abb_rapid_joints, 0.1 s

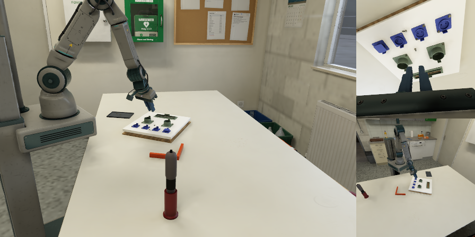R joints 30 27 14 136 -60 -10 -152, 488 -82 138, 44 12 -89, -24 97 1, 12. Torso joints 546. Base. Camera -254 -1186 569, 60 72 -34, 77 -64 2
MoveAbsJ [30.4,27.4,13.7,135.6,-60.3,-10.1,-151.6], vmax, fine, tool0;
g_MoveTo 12.2;
Set_torso [546.2];
Set_base [0.0,0.0,0.0];

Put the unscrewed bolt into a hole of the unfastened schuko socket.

MoveAbsJ [25.2,29.6,0.2,141.7,-51.3,-34.3,-168.4], vmax, fine, tool0;
